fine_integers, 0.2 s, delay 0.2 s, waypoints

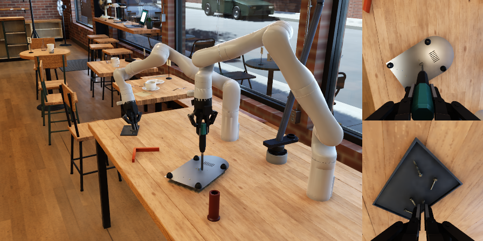R 493 -664 794, -9 35 -93, -97 -24 0, 6. L 406 -27 987, -1 0 -100, -100 6 1, 27. Camera 1146 1254 1576, -42 -84 -35, -90 44 0
49333,-66440,79427,-22767,17761,4194,598,40568,-2652,98654,21448,-22884,-142,2731

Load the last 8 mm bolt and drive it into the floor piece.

49335,-66438,79027,-22769,17770,4179,799,40610,-2650,97864,21443,-22886,-120,1746
